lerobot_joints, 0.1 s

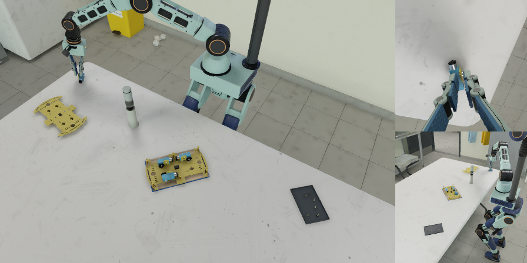R joints 65 58 3 58 -1 55 -97, 356 -614 815, 10 -12 -99, 56 -82 15, 13. Torso joints 279. Base. Camera 1087 510 1830, -55 -31 -77, -52 85 3
{"j1.pos": 64.5, "j2.pos": 58.0, "j3.pos": 3.3, "j4.pos": 58.2, "j5.pos": -1.1, "j6.pos": 55.0, "j7.pos": -96.9, "grip.pos": 10, "t1.pos": 279.5, "forward.pos": 0.0, "left.pos": 0.0, "turn_left.pos": 0.0}

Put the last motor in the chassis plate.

{"j1.pos": 64.5, "j2.pos": 58.7, "j3.pos": 3.3, "j4.pos": 58.2, "j5.pos": -1.1, "j6.pos": 54.4, "j7.pos": -96.9, "grip.pos": 9, "t1.pos": 279.5, "forward.pos": 0.0, "left.pos": 0.0, "turn_left.pos": 0.0}
